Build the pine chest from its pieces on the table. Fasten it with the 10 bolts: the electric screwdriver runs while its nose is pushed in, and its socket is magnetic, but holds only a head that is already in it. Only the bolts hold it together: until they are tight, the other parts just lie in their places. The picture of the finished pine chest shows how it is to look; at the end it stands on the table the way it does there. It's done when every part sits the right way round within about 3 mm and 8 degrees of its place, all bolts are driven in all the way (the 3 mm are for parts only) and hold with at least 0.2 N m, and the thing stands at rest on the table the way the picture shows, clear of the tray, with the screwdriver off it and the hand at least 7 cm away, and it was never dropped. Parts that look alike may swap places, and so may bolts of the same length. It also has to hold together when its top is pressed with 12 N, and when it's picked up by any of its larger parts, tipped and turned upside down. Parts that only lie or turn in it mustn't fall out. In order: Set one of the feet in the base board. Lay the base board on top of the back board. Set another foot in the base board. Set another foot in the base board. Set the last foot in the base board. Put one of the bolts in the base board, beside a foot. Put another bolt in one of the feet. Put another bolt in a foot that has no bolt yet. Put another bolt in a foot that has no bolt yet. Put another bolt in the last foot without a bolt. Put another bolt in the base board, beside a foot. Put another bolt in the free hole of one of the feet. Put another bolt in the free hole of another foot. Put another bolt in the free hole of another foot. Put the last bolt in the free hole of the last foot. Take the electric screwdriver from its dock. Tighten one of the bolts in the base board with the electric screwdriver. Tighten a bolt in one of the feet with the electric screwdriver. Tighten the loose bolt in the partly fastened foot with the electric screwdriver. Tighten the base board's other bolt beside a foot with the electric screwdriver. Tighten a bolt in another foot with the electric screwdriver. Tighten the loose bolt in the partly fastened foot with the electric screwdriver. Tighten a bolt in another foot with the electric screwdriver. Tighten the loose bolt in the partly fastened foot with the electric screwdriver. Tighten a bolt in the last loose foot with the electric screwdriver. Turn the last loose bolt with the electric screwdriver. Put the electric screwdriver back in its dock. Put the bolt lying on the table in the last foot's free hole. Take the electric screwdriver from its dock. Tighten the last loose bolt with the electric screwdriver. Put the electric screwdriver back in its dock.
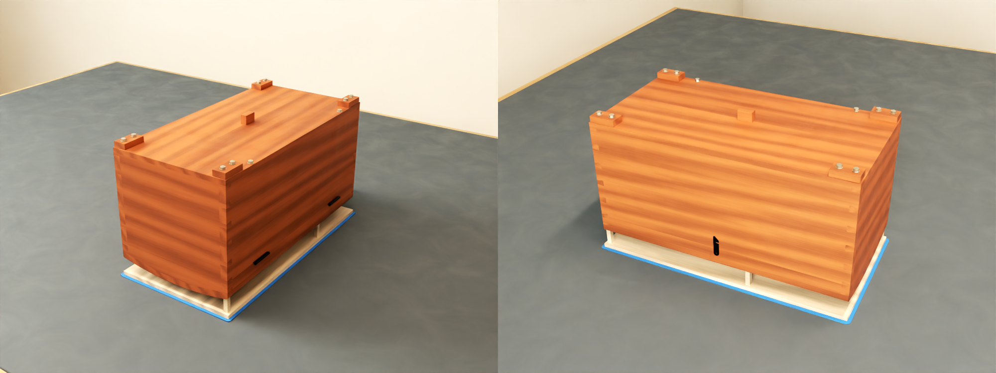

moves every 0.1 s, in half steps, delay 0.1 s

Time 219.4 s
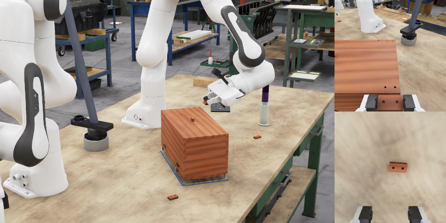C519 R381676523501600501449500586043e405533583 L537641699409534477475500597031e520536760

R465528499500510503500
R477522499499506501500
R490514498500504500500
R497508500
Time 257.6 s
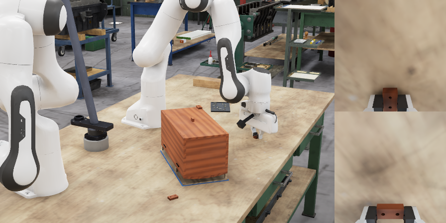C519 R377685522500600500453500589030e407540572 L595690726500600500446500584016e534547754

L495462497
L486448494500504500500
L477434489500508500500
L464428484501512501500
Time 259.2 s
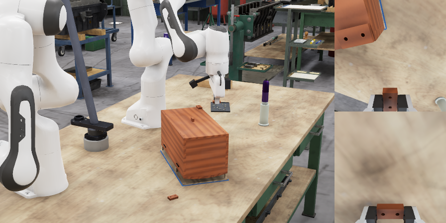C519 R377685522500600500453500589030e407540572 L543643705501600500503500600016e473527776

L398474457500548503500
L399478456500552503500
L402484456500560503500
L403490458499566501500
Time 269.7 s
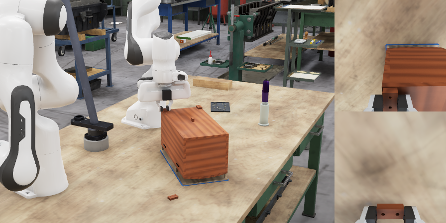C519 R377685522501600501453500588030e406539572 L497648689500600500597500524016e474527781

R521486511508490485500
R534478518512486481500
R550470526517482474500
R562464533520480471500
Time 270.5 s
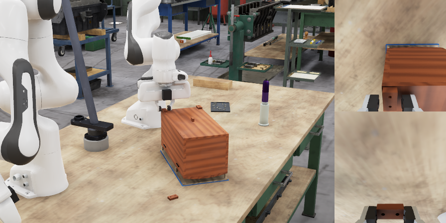C519 R399673534529592526434500575030e400530590 L497647689498600500597501525027e474527782

R592454555521486479500 L505470485493494528500
R592456558520486480500 L510462475488490540500
R590456559518488481500 L518456463483486553500
R589458560519490483500 L525450453479480561500
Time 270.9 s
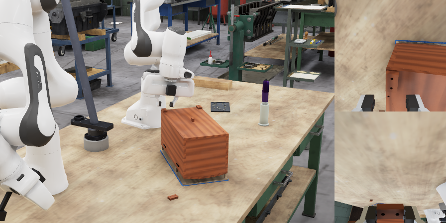C519 R418664546538583542426500567030e397528600 L499640685476597492592526529043e479526782

R589458560521490484500 L536446438473474566500
R588458563518490484500 L545442428468468569500
R588458563518492484500 L551442419462462569500
R586460563518492484500 L556442415458456564500
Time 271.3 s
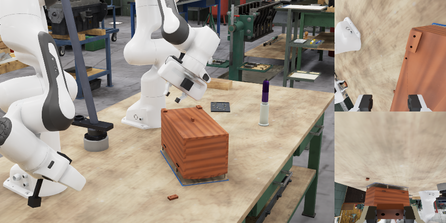C519 R436655559543572554421500562030e396526607 L506629672438571466562570534043e488526773

R584462564519492486500 L557444414457454557500
R585460566518494487500 L556446418456452550500
R585458569518494487500 L548452425457456541500
R582458569518494487500 L541462434460460533500
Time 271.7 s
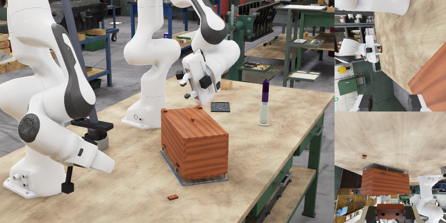C519 R454647572545561565418500558030e395526611 L517617654435529429519596521043e494527763

R582460569519494486500 L530470447467466524500
R582458569518494487500 L521480460475474517500
R581458570519496488500 L509488474485482510500
R581456570519496488500 L501496483493490507500
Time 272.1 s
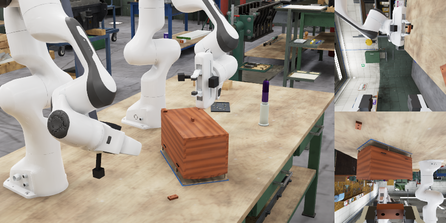C519 R471638587547548574415500553030e396526613 L523611644450503414501600502043e496529758

R579458571519496488500 L496498490
R578458573519496488500 L498502494
R575458572519498488500
R574458574521498487500 L499500499
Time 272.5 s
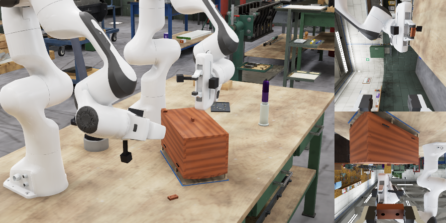C519 R488629602547534581414499550030e399526613 L523611642452500412499600500043e496529757

R574456574521498487500
R575456575521498487500
R573456577519498488500
R569458575520500490500
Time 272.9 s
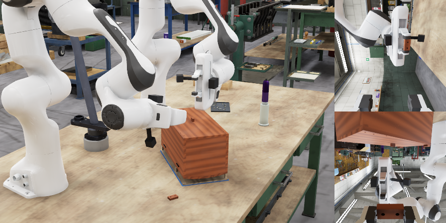C519 R503620617547519586412500548030e404526613 L522611642452500412499600500043e496529757

R561462572520500490500
R554468564518500490500
R545476554512500492500
R533484543509500495500
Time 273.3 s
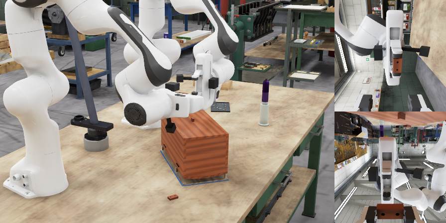C519 R516613631547504588412500547030e410527613 L522611642452500412499600500043e496529757

R522490531507502496500
R516496521
R508498512
R504500504
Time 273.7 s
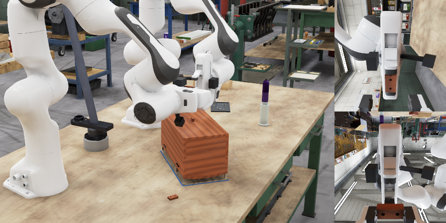C519 R520611637548500588412500548030e412527614 L522611642452500412499600500043e496529757

R501500501
hold
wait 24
L499500499
L498500494
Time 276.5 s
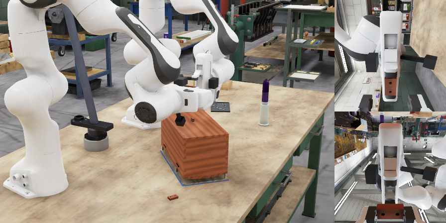C519 R520611638548500588412500548030e412527614 L522611642452500412499600500043e496529757

L494500490
L492500485
L492500485
L494500487
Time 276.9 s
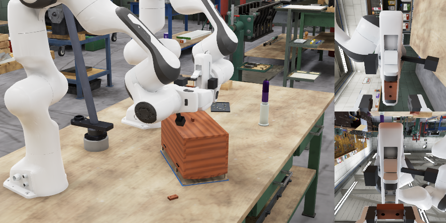C519 R520611638548500588412500548030e412527614 L521611639452500412499600500043e496529756

L494500490
L495500491
L498500494
hold
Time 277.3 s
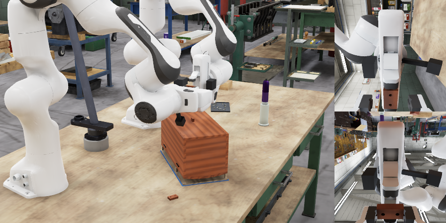C519 R520611638548500588412500548030e412527614 L520611637452500412499600500043e495529755

L499500499
L499500499500500500460
L500500500500500500460
L500500500500500500460
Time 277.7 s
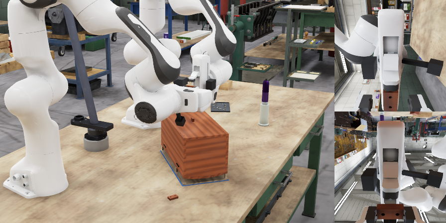C519 R520611638548500588412500548030e412527614 L520611637452500412499600500041e495529754

L500500500500500500467
hold
hold
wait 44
R500500500500500500514
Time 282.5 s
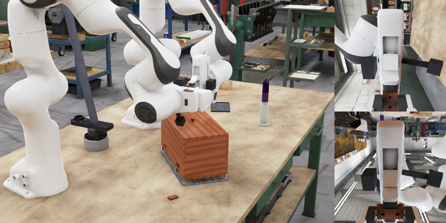C519 R520611638548500588412500548030e412527614 L520611637452500412500600500016e495529754

R500500500500500500511
hold
hold
hold
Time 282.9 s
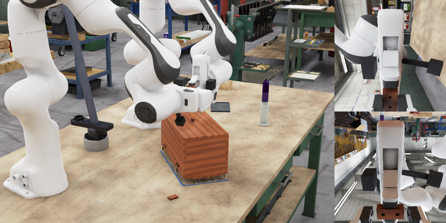C519 R520611638548500588412500548041e412527614 L520611637452500412499600500016e495529754

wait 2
R499500496
R495502491 L501500501
R491506484499498501500
R487512477493494504505 L504500504501500499500
R485524468487490506500 L507504505504500496500
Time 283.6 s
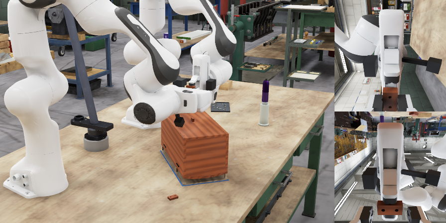C519 R519612635547501588412500547041e412527613 L520611637452500412499600500016e495529755

R482540462480484510500 L514508504510500494500
R480558456469478514500 L521518500522504489500
R479572452459474515497 L531528496532508482500
R478588448452468516500 L540538488544514474500
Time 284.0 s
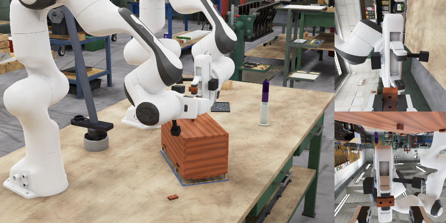C519 R515621627535520592406500535046e416528610 L523613638451513414506599512016e496529754

R478598445445464514500 L548546482553518466500
R479604444443462511500 L554552476559526455500
R481606445440462508500 L557556474561532448500
R482606444436462503500 L557556474558536445500
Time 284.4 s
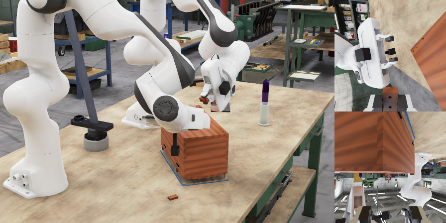C519 R510642615508556582401500510043e426531606 L534623634448557437536582544016e499533744

R483602445434462498500 L552554478554540444500
R485600447432460493500 L544552483547546442500
R486596451434458489500 L536548484539548441500e488536436
R490584458436458485500 L526542487530544447500
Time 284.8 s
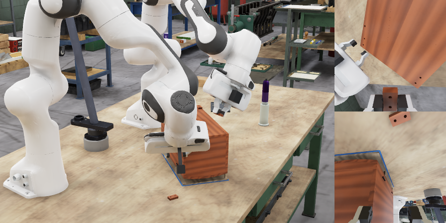C519 R506663603491587549402500481043e433534607 L545634630467592479577540550016e499541730

R491574465440462481500 L520536490523538453500
R496560477450468480500 L514530495515530463500
R497548484461476484500 L507526496510524472500
R500532492474482486500 L501520499507516483500
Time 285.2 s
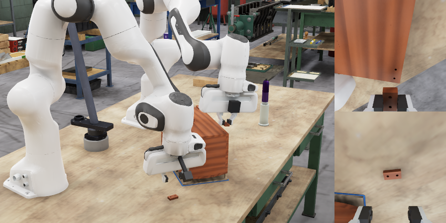C519 R505678596494599511410500457043e439537609 L549641628494600498595506531016e496545724

R499522496484490491500 L500516500503508492500
R500514500490496495500
R500508503496498498500 L500506500
hold
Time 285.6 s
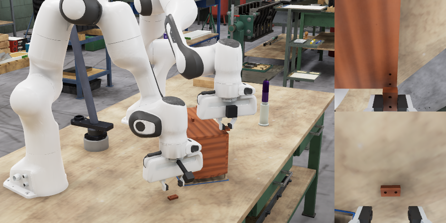C519 R505682595499600500413499451043e442539611 L549644628500600500597500526016e495545723

hold
hold
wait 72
R500504500 L500502503
R500510500 L498502504
